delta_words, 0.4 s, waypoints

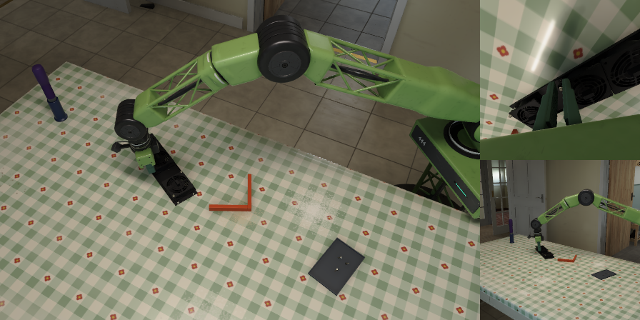R -287 1059 805, 7 100 2, -29 0 96, 11. Base. Camera 1084, 0 78 63, 100 0 0

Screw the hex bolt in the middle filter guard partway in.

R up 7 near 1 ccw 4 open 11
